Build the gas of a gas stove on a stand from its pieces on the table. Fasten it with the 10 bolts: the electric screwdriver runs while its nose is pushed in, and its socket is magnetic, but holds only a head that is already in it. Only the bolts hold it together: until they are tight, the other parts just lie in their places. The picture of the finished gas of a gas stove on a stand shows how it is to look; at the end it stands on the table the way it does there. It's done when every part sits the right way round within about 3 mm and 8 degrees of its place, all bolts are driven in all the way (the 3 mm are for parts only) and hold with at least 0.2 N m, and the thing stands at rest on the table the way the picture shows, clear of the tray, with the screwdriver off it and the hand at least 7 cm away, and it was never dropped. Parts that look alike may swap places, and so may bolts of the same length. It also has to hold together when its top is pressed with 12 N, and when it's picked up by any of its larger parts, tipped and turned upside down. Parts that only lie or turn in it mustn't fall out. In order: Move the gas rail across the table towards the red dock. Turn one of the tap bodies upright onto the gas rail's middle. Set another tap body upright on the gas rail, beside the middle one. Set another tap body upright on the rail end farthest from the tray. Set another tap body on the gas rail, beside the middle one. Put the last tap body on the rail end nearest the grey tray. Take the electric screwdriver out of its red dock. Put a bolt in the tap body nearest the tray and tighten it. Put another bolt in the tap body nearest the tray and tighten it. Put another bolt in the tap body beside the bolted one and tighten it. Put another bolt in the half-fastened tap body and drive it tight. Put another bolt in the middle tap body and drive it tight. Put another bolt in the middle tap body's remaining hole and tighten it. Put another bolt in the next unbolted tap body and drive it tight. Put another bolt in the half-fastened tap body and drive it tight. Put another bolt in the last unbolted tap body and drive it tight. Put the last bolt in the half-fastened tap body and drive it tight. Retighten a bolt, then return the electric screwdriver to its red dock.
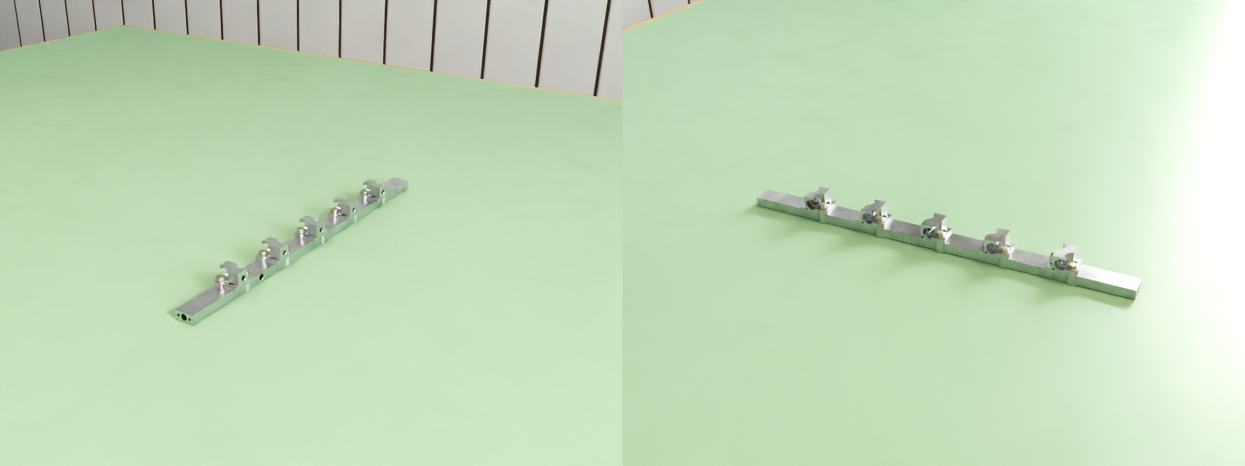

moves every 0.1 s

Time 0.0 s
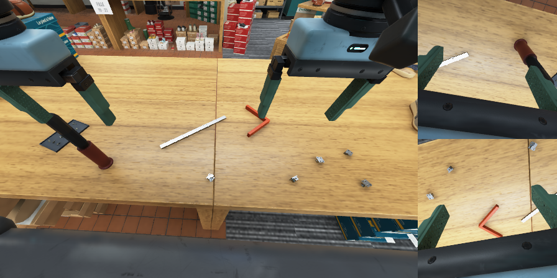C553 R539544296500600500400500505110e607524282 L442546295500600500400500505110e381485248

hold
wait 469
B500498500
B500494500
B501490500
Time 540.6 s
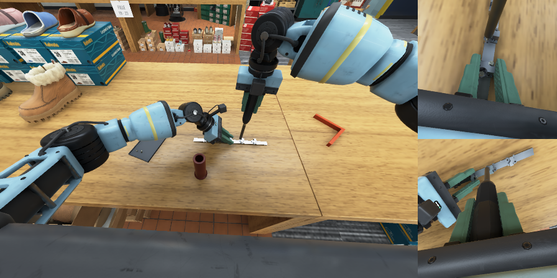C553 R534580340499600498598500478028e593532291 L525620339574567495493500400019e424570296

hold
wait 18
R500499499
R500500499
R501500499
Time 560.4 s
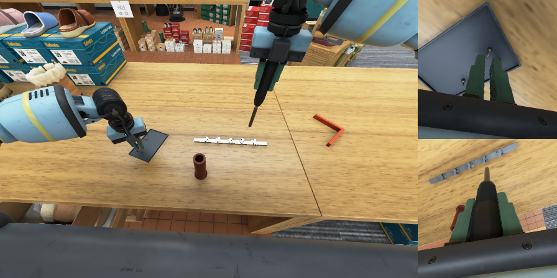C553 R538557337499600498598501478028e595520288 L432619329500600500408500460009e377547277

L501510499
L501512499
L501509500
L500505500
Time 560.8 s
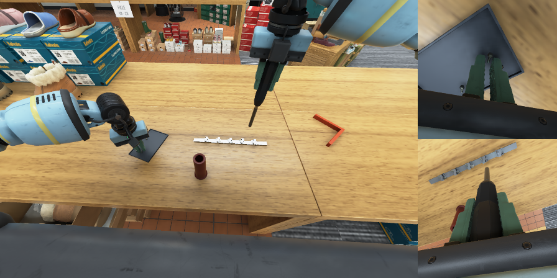C553 R538557337499600498598501478028e595520288 L432623329500600500408500460009e378549278

hold
hold
L500500500500500500491
hold
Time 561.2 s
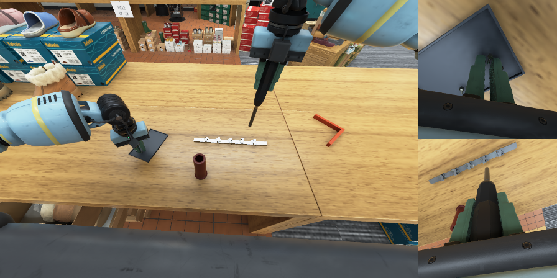C553 R538557337499600498598501478028e595520288 L432624329500600500408500460002e378549278

hold
hold
hold
hold
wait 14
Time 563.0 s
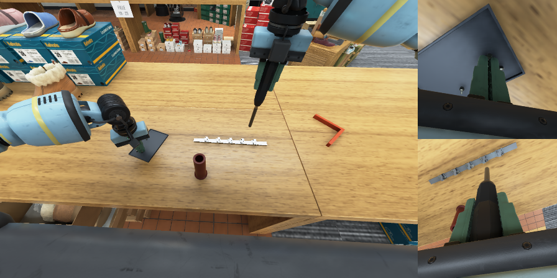C553 R538557337499600498598501478028e595520288 L432624329500600500408500460002e378549278

L500494500
L500486500500499499500e497491499
L503474501499495494500
L508463501498490488500
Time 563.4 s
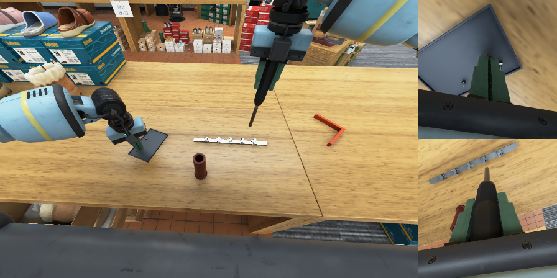C553 R538556337499600498598501478028e595520288 L433617329504600499410503457002e376545277

L522464503497487483500
L539477504495485480500
L550487506493485480500
L553493507493486481500e514507513
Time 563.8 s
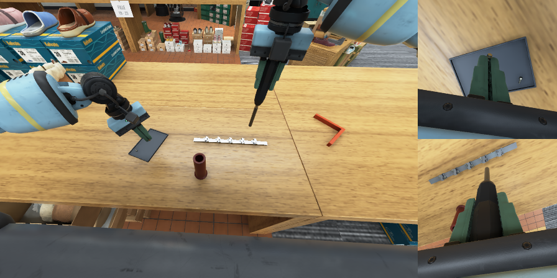C553 R538556337499600498598501478028e595520288 L448605331531595496425522438002e377545278

L553496506493487482500
L552499505493488483500
L552501505492488483500
L552501505491489483500
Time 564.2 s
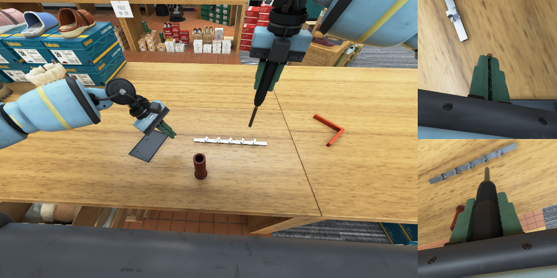C553 R538557337499600498598501478028e595520288 L471605333556583494445531422002e385552284

L551501504490490483500e520518512
L551500504490490483500
L552499504489490484500
L552498505488491484500
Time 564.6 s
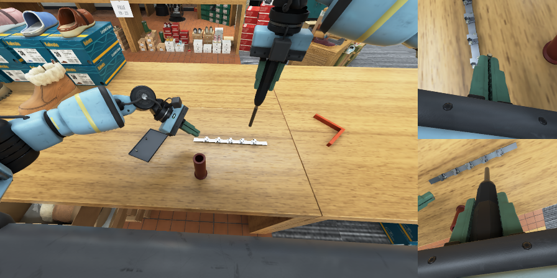C553 R538556337499600498598501478028e595520288 L494604335575565492466528410002e395560289

L552498505488492484500
L551498504488492483500
L550497503487493483500
L551497502486494484500e537525503
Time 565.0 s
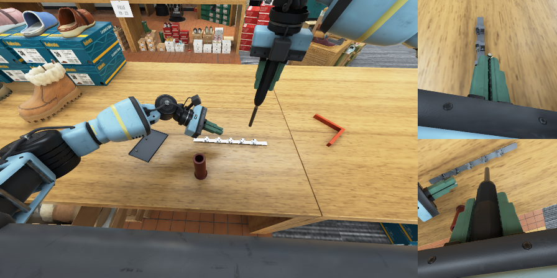C553 R538556337499600498598501478028e595520288 L516603337590543490482516403002e409572292

L550498500487495485500
L545498498488496486500
L535498497491497489500
L523498498495498494500
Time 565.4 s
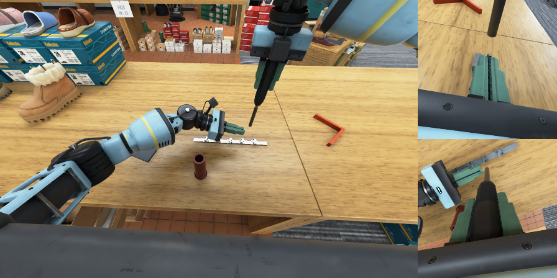C553 R538556337499600498598501478028e595520288 L536602336597522490489501401002e425581291

L513499499
hold
hold
hold
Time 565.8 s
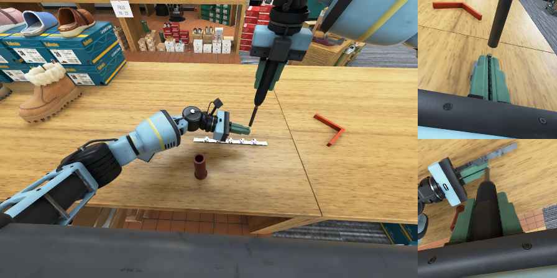C553 R538556337499600498598501478028e595520288 L539602336598520490490500400002e428582291

hold
L500500500
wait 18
R500500499
R501504499
R502507499
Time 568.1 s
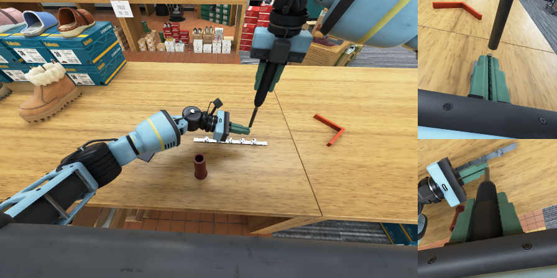C553 R539558336499600498598501478028e595520288 L539602336597520490490500400002e428582291

R502507500
R501506500
R500506499
R499505499
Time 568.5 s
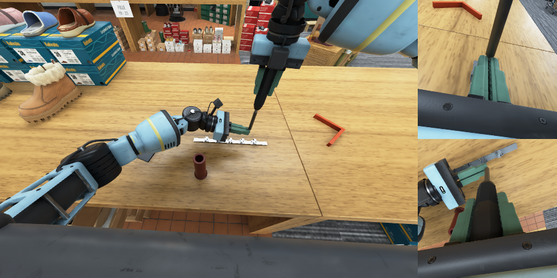C553 R539560336499600498598501478028e596522288 L539602336597520490490500400002e428582291

R500504499
R500505499 L500498500500500499500
R500505499 L501497501500500496500
R500505500 L501496501499500493500
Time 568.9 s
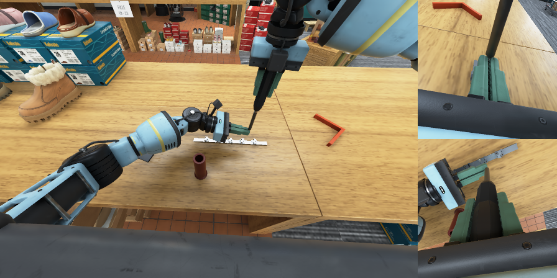C553 R539561336499600499598501478028e597523288 L539603336598518490490500401002e428583291

L501496500499500491500
R500503499 L501496500499500491500
L500497500499500492500
L500497501500500493500
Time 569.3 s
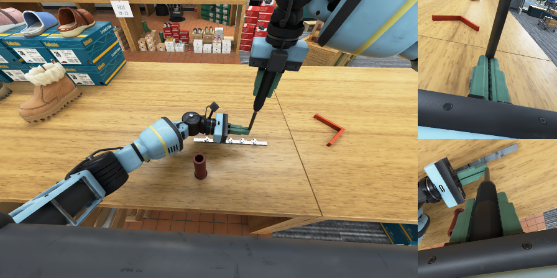C553 R539561336499600499598501478028e597523288 L539602336599507490490500401002e431588288

L500498500500500495500
L501498500
hold
hold
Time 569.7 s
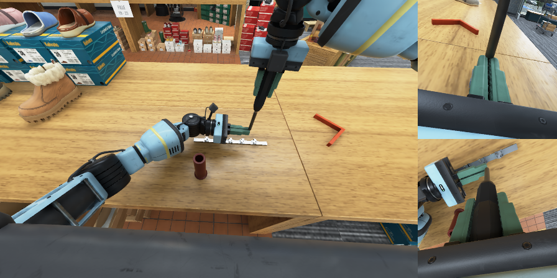C553 R539562336499600499598501478028e597523288 L539602336599504489489500401002e432589287

R500500499
R500498499
R500498499
R500499499
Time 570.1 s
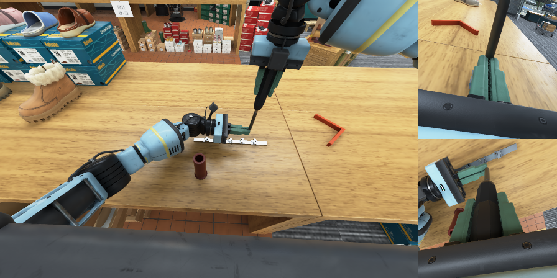C553 R539561336499600499598501478028e596522288 L539602336599504489489500401002e432589287

Re500497499
hold
hold
hold
hold
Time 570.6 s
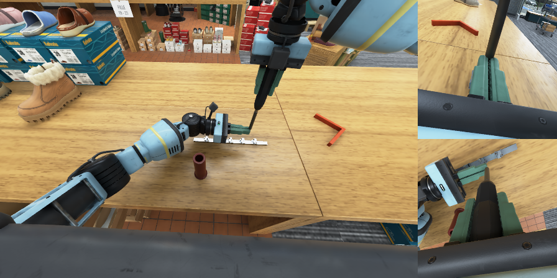C553 R539560336499600499598501478028e597521287 L539601336599504489489500401002e432589287

hold
hold
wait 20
L500500500500499500514
L500500500500499500507
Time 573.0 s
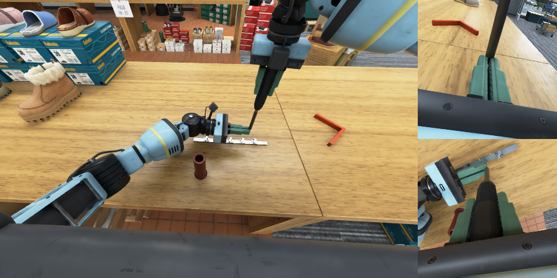C553 R539560336499600498598501478028e597521287 L539601336599504490490500400010e431589287

hold
hold
L498500501
L492502502500500502500
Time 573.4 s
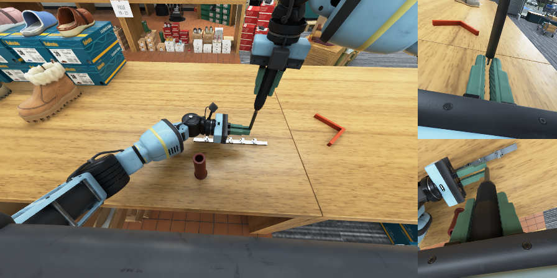C553 R539560336499600498598501478028e597521287 L539601336599504490490500400008e431589287

L485504503500500505513
L480507503501500514500
L478512503502500522514e473466515
L479515504502499526500
